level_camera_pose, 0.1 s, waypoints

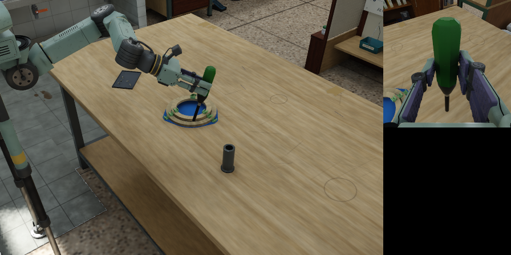R 36 637 1021, 89 45 5, 6 0 -100, 35. Base. Camera 927, 0 62 78, 100 0 0
R509659505589545505506500400035 B500500500

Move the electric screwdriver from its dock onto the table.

R506665523578562495494500400020
